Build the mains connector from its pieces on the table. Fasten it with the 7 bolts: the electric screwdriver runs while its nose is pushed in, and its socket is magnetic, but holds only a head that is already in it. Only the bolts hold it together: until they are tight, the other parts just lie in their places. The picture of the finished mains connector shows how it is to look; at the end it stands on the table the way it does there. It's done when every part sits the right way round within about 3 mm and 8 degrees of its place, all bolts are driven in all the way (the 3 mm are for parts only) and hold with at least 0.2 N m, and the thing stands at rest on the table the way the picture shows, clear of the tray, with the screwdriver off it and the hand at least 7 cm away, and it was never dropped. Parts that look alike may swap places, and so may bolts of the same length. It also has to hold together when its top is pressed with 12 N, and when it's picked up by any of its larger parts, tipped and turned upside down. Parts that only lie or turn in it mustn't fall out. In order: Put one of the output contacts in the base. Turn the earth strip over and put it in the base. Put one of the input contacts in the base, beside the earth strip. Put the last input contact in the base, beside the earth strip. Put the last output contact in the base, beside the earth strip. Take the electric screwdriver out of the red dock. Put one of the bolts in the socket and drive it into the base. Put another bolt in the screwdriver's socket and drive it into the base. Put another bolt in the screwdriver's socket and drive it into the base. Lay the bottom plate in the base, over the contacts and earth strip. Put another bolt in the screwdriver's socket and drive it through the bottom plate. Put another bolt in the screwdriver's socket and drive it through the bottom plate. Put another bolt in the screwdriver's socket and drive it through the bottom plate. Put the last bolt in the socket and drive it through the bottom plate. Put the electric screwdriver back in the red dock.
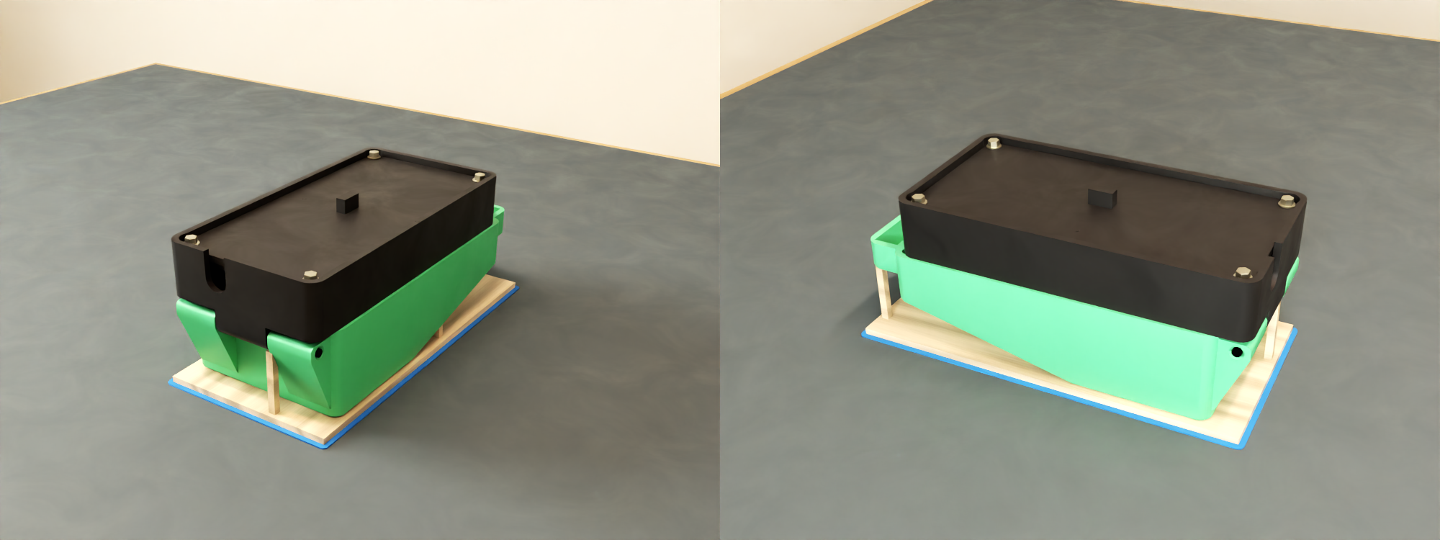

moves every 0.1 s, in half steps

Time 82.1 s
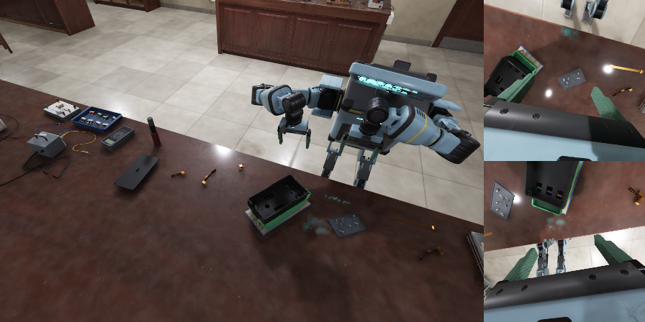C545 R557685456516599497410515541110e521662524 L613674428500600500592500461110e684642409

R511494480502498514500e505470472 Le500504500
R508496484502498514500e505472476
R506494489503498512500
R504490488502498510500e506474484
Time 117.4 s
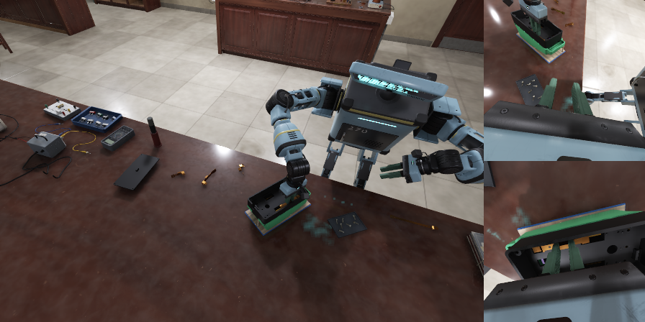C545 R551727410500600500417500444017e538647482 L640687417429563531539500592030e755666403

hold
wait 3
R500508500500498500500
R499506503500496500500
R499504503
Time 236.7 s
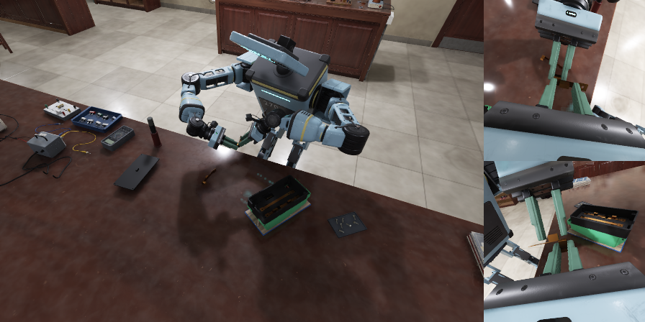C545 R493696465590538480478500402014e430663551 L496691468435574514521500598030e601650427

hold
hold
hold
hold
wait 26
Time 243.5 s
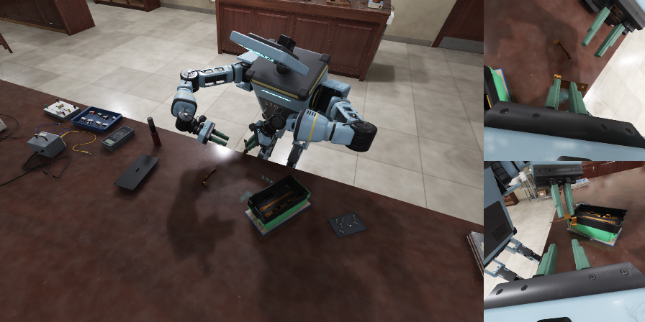C545 R480691467590538480478500402030e428661555 L504691457446583512485476596017e607647428

L517518454527448476500
L520518455523450477500
R500500500 L521518457521450478500
L520520455520448476500
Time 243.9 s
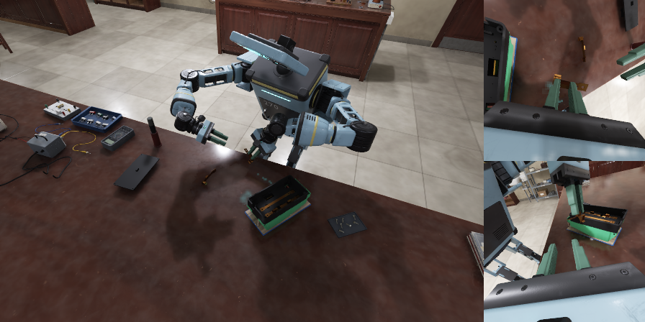C545 R480690467590538480478500402030e428661555 L508695447457590509445466576017e608647428

L519520453520446476500
L519520453519444477500
L521520452514442477500
L521518452512442478500e488488503
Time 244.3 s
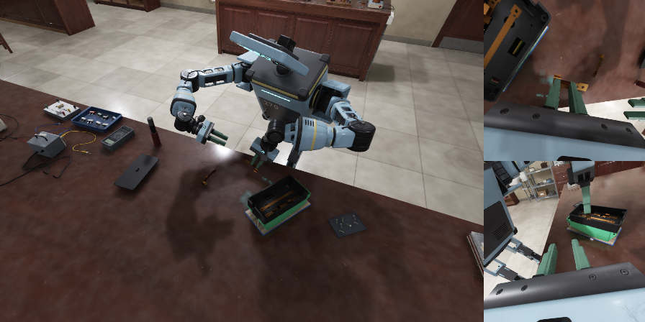C545 R479690467590538480478500402030e428661555 L513700437470595506414470541017e606646428

L521518452512442478500
L520518455509444479500
L518518455507444482500
L520520455505444481500
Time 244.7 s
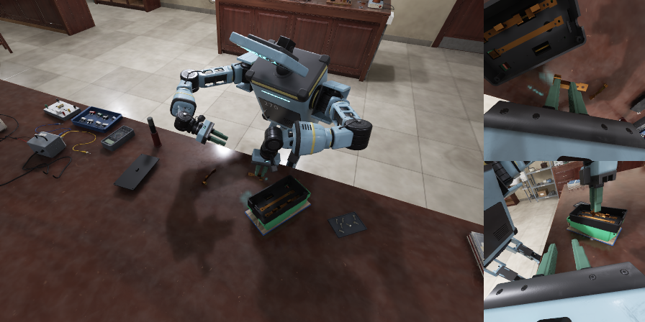C545 R479690468590538480478500402030e428661555 L517704426483598504401483498017e603645428

L523520456503442481500
L521518457501442482500e481492501
L521518457501444482500
L515528463498454486500
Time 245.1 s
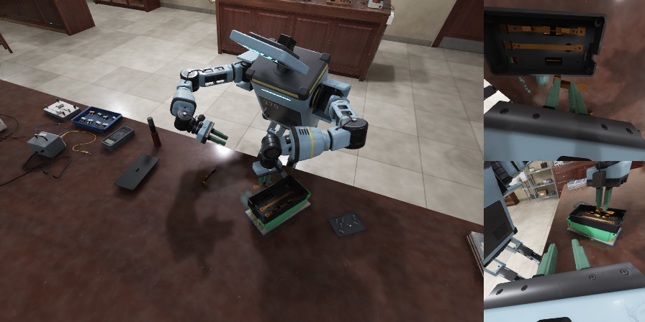C545 R480689467590538480478499402030e428660555 L521707417496600501410497456017e599644428

L511544476498468490500
L505542487498484494500
L502546495
L501540497
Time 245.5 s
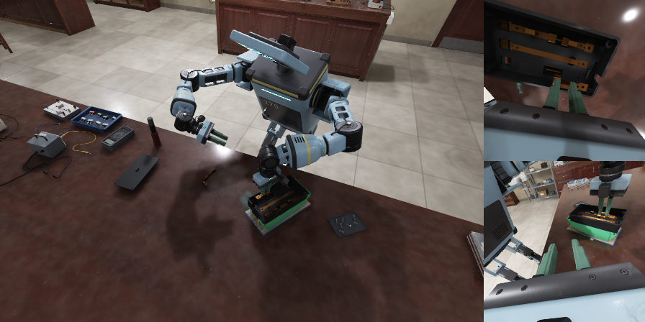C545 R480690467590538480478500402030e428660555 L523716413501600500418501443017e597648428

L500528500
L498514501
hold
hold
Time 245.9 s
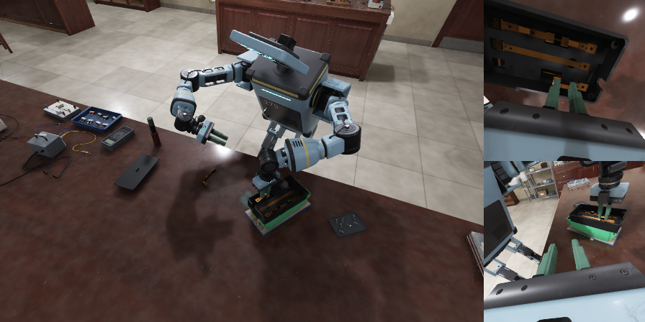C545 R479690467590538480478500402030e428660555 L523721413501600499418501443017e596650428

hold
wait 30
L501504502
L501508502503500501500
L500510500
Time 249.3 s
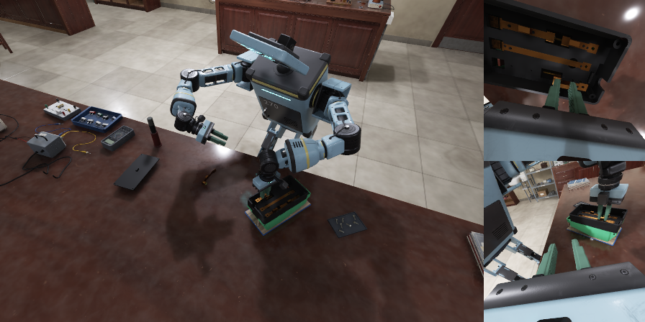C545 R479690468590538480478500402030e428660555 L523722413501600500418501443017e596650427

L500510500
L498510501
L500510500
L500510500
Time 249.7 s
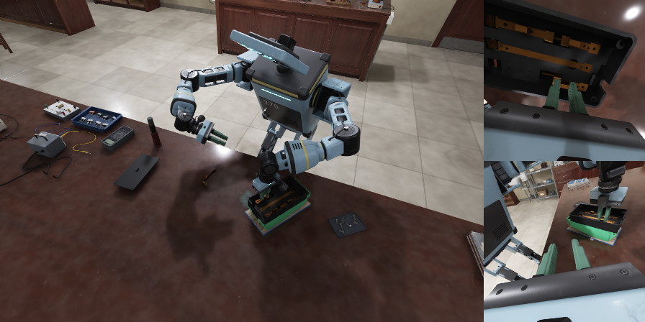C545 R479690468590538480478500402030e428660555 L523724413501600501418501443017e596651427

L500512500
L500512500
L500512500
L500512500
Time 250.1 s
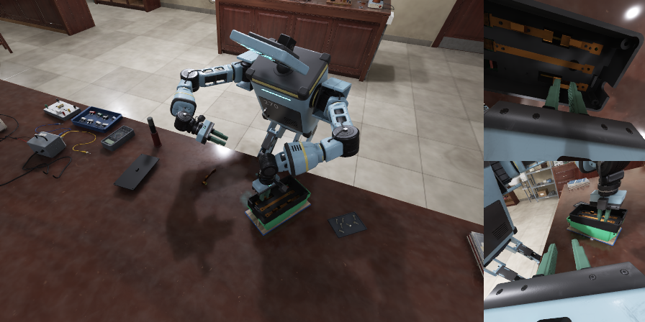C545 R479690468590538480478500402030e428660555 L523727413501600501418501443017e596653427

L500512500
L500510500
hold
L500508500500500500500
hold
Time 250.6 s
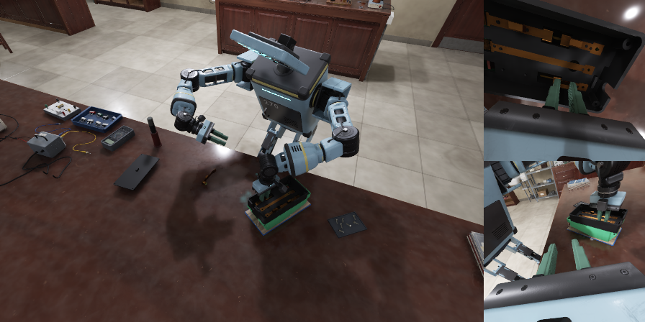C545 R480690468590538480478500402030e428660555 L523728413500600500418500443017e596653427

hold
L502506499
L503504501500496500500
L503502501
L503502501501504497500
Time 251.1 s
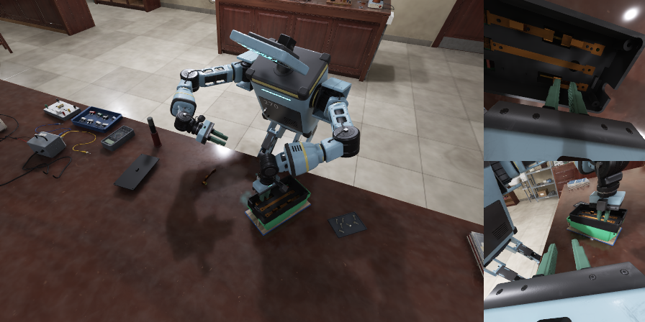C545 R479690468590538480478500402030e428660555 L523728413500600500418500442017e596653427

L501502502501508497500
hold
L501502502500496500500
L501502502500492500500
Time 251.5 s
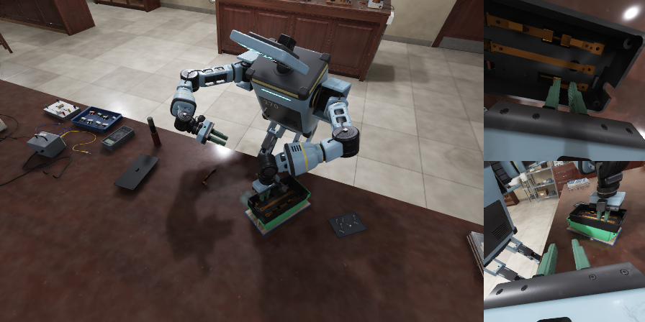C545 R480690467590538480478500402030e428660555 L523728414500600500418500443017e596653427

L501502502502494499500
L501500502502502499500
L499500503502508499500
L498500501
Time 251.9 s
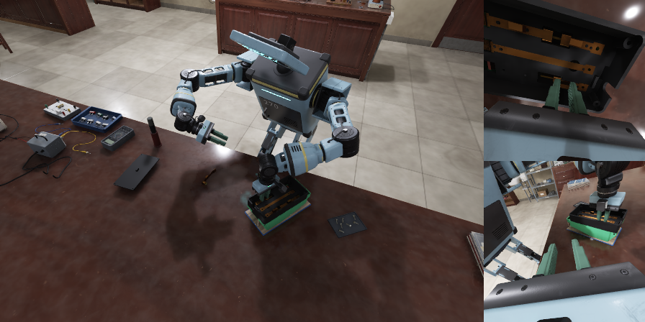C545 R480690467590538480478500402030e428660555 L523728414500600500417500444017e596653427

L498500501500498500500
L498500501500492500500
hold
L498502501500504500500
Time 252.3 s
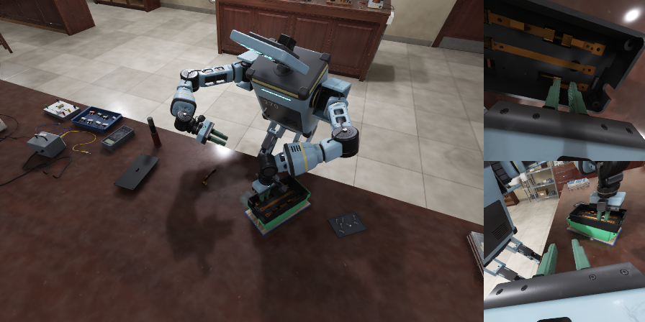C545 R480690467590538480478500402030e428660555 L523728414501600500419501442017e596653427

L498502501501510502500
L498500501501504502500
L498500501500498500500
L500500500500494500500
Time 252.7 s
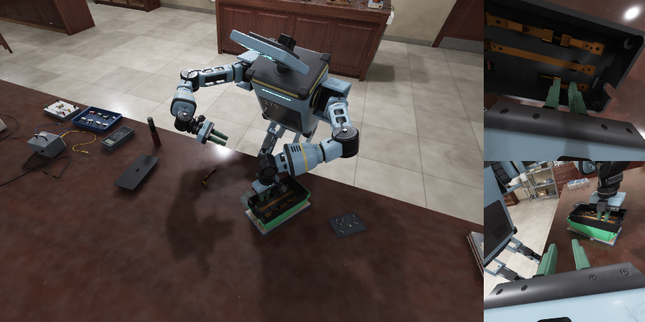C545 R480690467590538480478500402030e428660555 L523728414501600500418501443017e596654427

L500498500500492500500
L500500500500498500500
L500502500500504500500
L500504500501504502500
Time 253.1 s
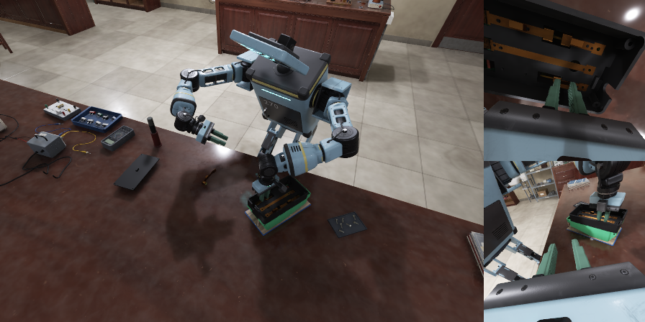C545 R480690468590538480478500402030e428660555 L523728414501600500418501443017e596654427

L500506500
hold
hold
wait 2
L500504500500500500515
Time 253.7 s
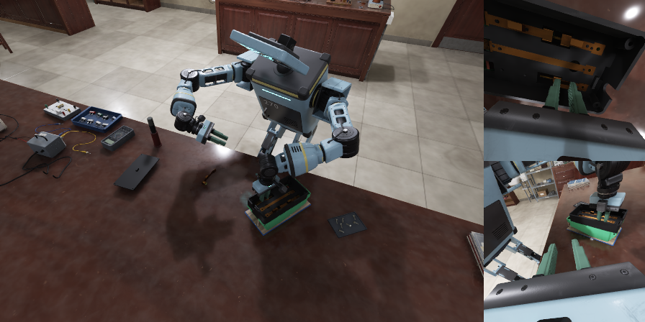C545 R480690468590538480478500402030e428660555 L523728414500600500418500443018e596654427

L500504500500500500509
L500500500
hold
hold
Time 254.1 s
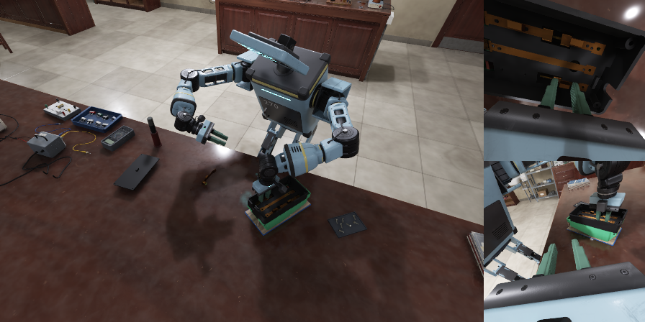C545 R480690467590538480478500402030e428660555 L523729414500600500418500443026e596654427

hold
L500500500
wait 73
R497506497502500504510 L500498500
R491516493507502512500 L500492500
R480534484513504527500 L500480500
R467554477520506542500 L499464503
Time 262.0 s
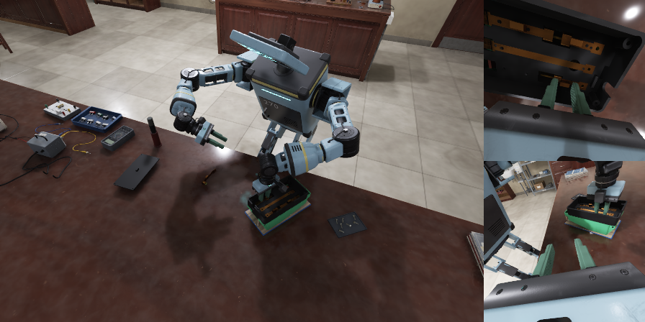C545 R477694466586548481477503403040e430658553 L523727414500600500418500443026e596653427

R458564472524510551500 L498446501
R453568470524512557500 L500430500e502462506
R450568469522512558500 L502432499
R450566469522514558500 L501450497
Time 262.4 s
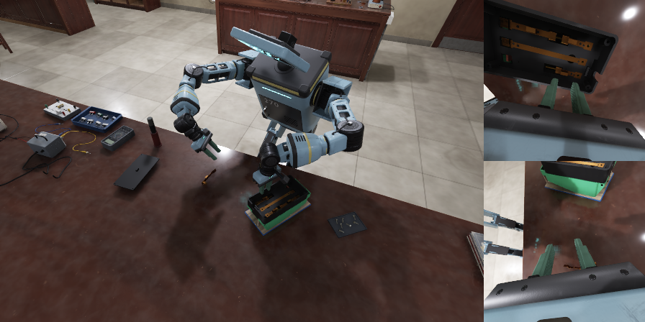C545 R467708459559580486467508406040e437647542 L522712414499600500418499443026e598646428

R450572473522516558500 L503482501
R448558470518516558500 L499488498
R452560473514514555500e550502444
R457562475512514549500e544524449 L500500500
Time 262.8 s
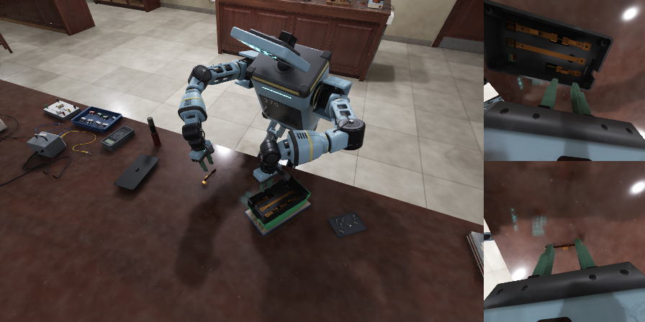C545 R456722454520598495453505412040e447645529 L523710413500600500418500443026e598645428

R468564481509510537500e531542461
R482566488506506524500 Le498498501
R493556494503504512500
R497540499
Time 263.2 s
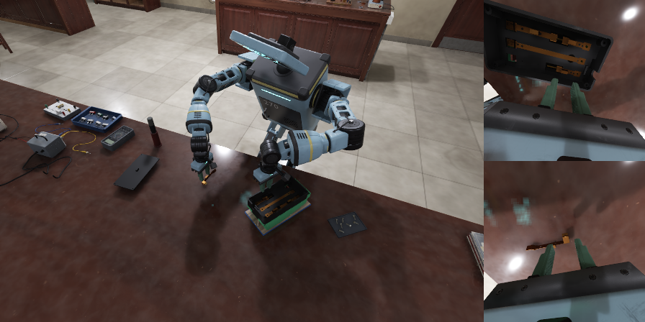C545 R452736451501600500448501415040e452653523 L523710414500600500418500443026e598645428

R499522498
R500510500
R501504502
hold
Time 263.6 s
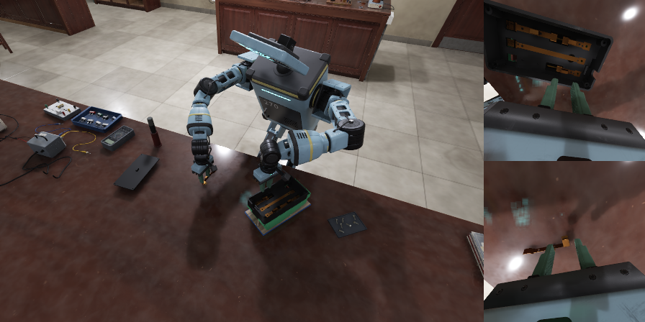C545 R452738450500600500448500415040e453655522 L523710414500600500418500443026e598645428

hold
hold
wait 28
R500500500500500500496
R499506498
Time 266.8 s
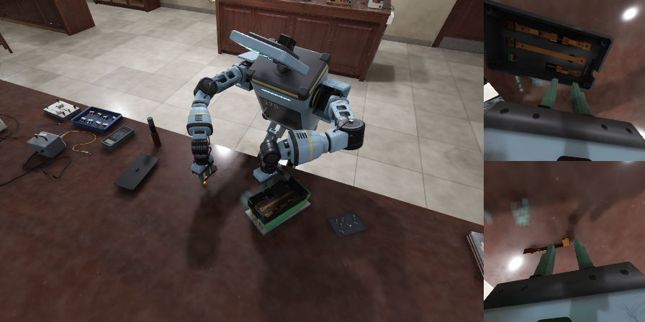C545 R451739451500600500448500415036e453655522 L523710414500600500418500443026e598645428

R497514499500498500496
R497522499
R497528499
R499530498
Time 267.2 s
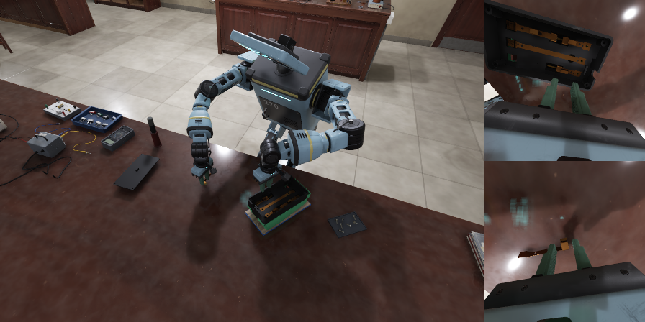C545 R451744450500600500448500414032e453659522 L523710414500600500418500443026e598645428

R499528498497498499500
R499522498
R500516500500500500503
hold
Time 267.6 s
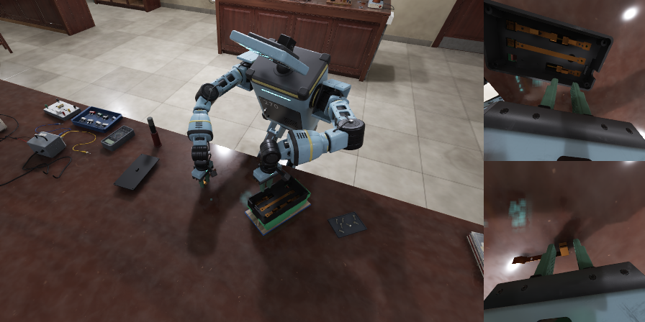C545 R451748450501600500449500414035e454662521 L523710414500600500418500443026e598645428

R500502500500500500495
hold
hold
hold
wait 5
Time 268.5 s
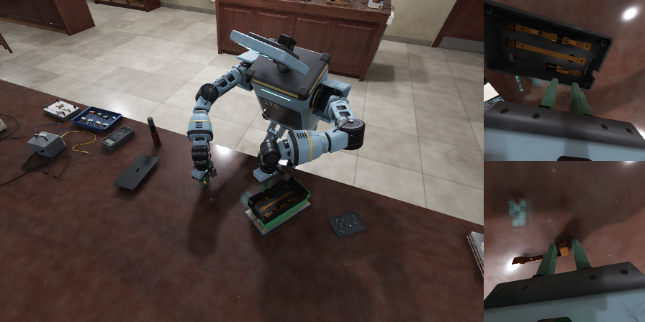C545 R451748450501600499449500414030e454662521 L523710414500600500418500443026e598645428

R500500500500500500496
hold
R500500500500500500496
hold
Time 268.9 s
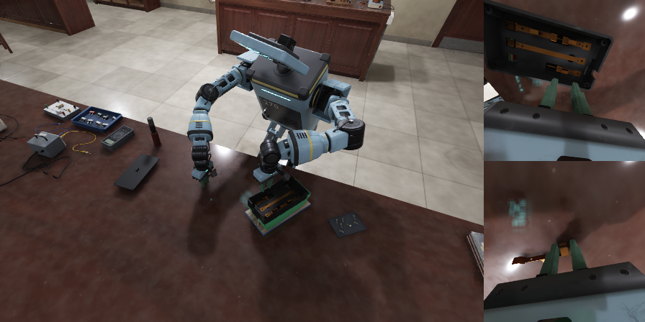C545 R451748450501600499449500414022e454662521 L523710414500600500418500443026e598645428

R500500500500500500496
hold
R500500500500500500496
hold
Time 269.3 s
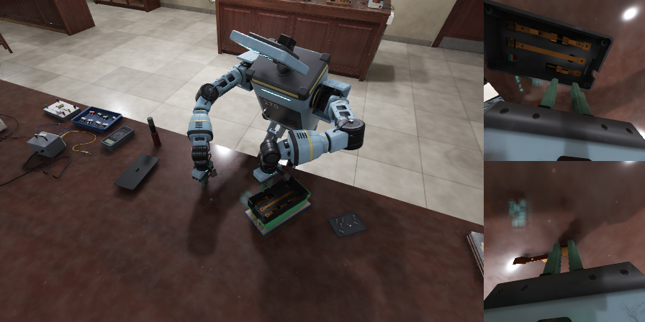C545 R451748450501600499449500414014e454662521 L523710414500600500418500443026e598645428

R500500500500500500496
hold
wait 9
R500498500 L498498501500502500508
R500490500 L498496505501510502500
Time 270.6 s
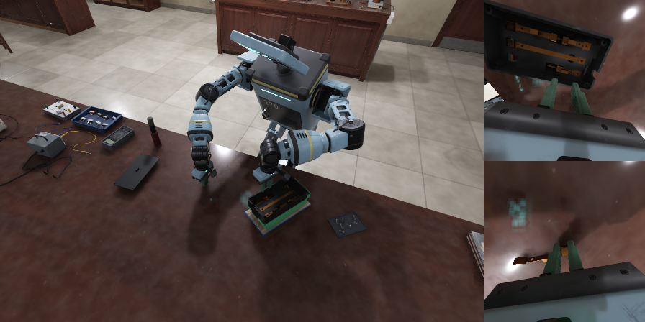C545 R451748450501600499449500414014e454662521 L523710414500600500418500443034e598645428

R501476502 L496492510504520505500
R501456502 L494486518505532507500
R503442501500498500500 L495482524504542509500
R504432505498492496500 L492478527505550513500
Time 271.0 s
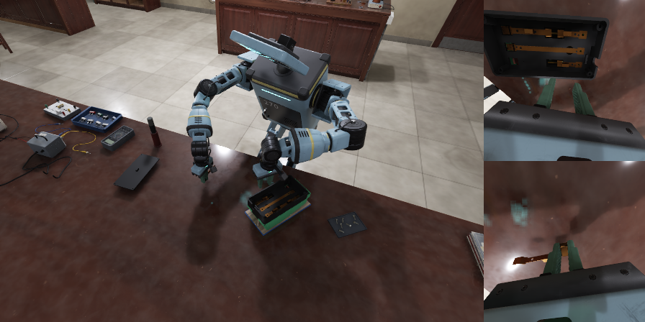C545 R451740450501600499449500414014e452656523 L522707417496600503407497464034e600645428

R510434509495480493500 L492478527505552513500
R521450513492464490500 L490478528504550514500
R528468516486452488500 L490480528502548514500
R532476515483448485500 L492478527501550517500
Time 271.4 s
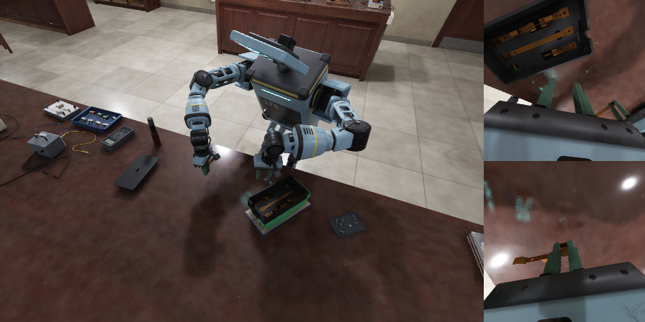C545 R454729453506600495467497406014e446649530 L520702423489599509401489496034e603646428

R532478515481446486500 L492476527501552517500e515498500
R535478516478444490500 L492476527501550517500
R535478516476442490500 L490478528499548518500
R533480517475442491500 L490480528497550519500
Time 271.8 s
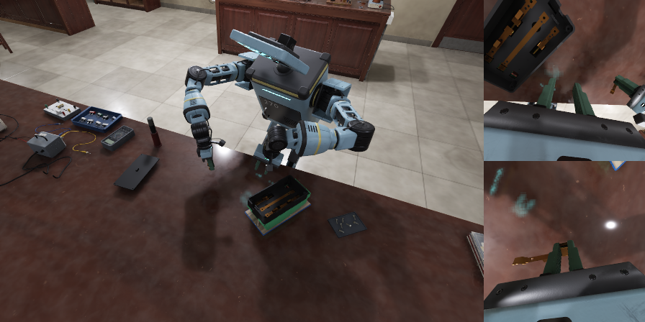C545 R463724456521596484513481403014e439648538 L518697429480597516411475538034e606646428

R533478517471444493500 L491478525495550519500
R536478518469446493500 L492476527495548519500
R536476518467446494500 L492476527496546521500
R534476518466446497500 L490476528494548522500
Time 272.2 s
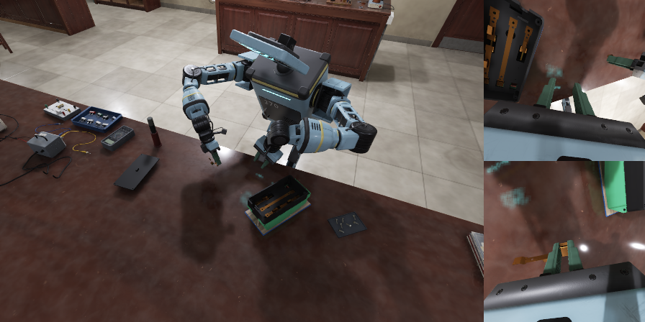C545 R470719460534590473549459423014e433652548 L516692435472594521435465568034e608648427

R533476517464446498500 L489478526492548523500
R534476518463448500500e481518536 L492478527492546523500
R535476520460450502500 L492478527492546523500e509502501
R535474520458452503500 L493478529490546524500
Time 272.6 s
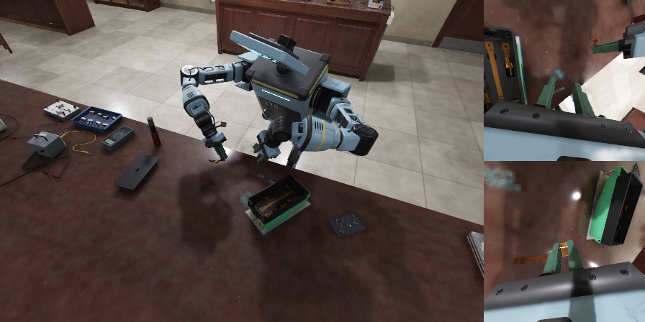C545 R478714464546581464573443462014e428656556 L514687441465590527470462587034e609650427

R534474518456454503500 L492474527487546527500
R534480518456454503500 L493478525487544527500
R534476518455456506500 L492476523487542527500
R532476519456460508500 L491476525487542525500
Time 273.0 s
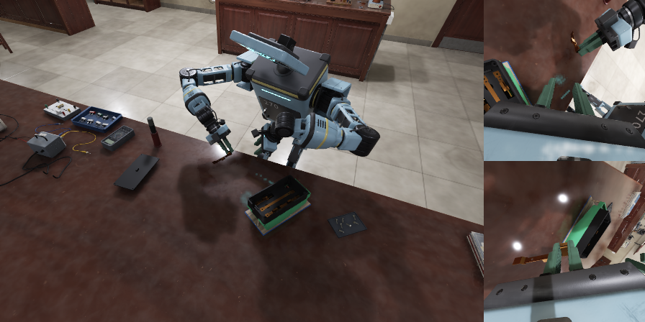C545 R485708468557570456580441509014e426662563 L512682447457584532508468594034e611652427

R531478517454464509500 L492476527486544528500
R531478517451464507500 L492478527484542528500
R532476519449464508500 L493478525484538528500
R532474519448466511500 L492478527484538528500
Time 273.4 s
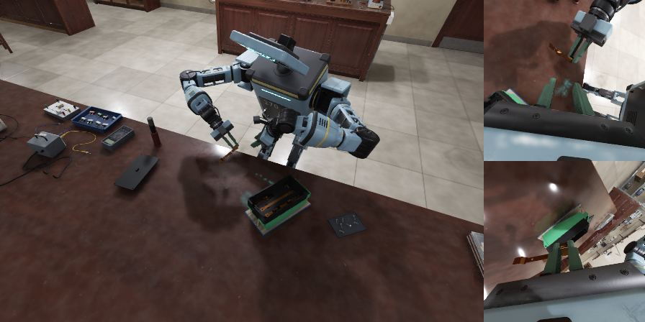C545 R492703472565557450576458550014e424669570 L511677453451579537542485589034e612654427

R532476519446468512500e500528526 L489484526485534526500
R531476517446472512500 L484500524490524517500
R528478516450476510500 L477516523494514511500
R521486515463482509500 L475534523
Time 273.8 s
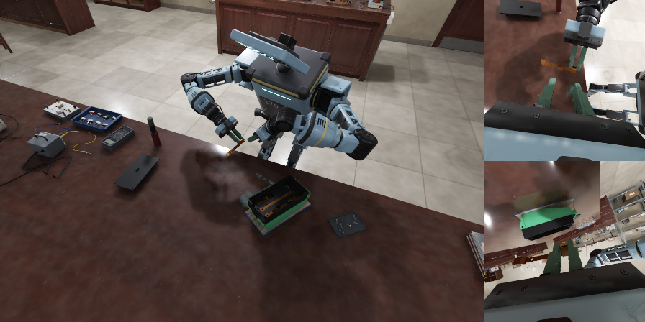C545 R499698476572543445565490576014e425676575 L507676458447575540560500580034e610657426

R513490510476490506500 L473540522
R506494504490496502500 L473538522500502500500
L474534522
L480526515
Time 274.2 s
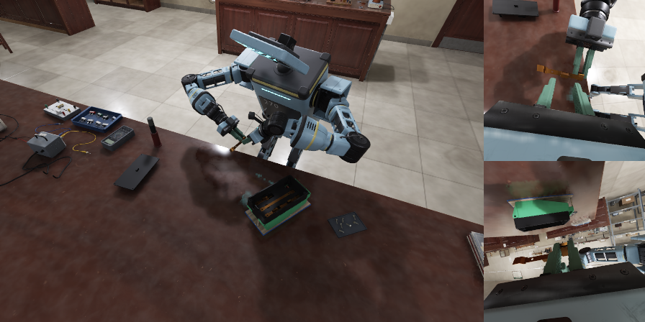C545 R500696477573539444561500579014e425678577 L501684463447575541561500579034e604660426

R500500500500500500500 L489518509
L495508504
hold
hold
hold
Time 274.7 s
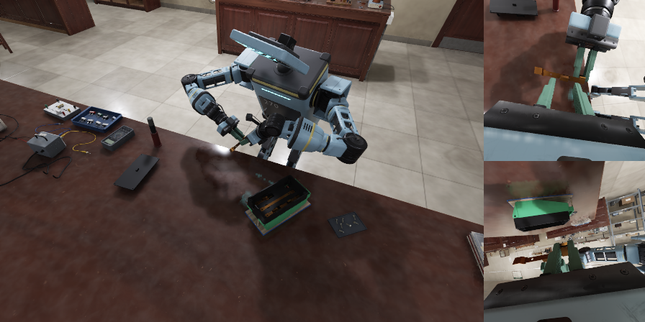C545 R500696477573539444561500579014e425678576 L500687465447575541561500579034e603661426

hold
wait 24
L500500500500500500496
L498504501e500494500
L494506502
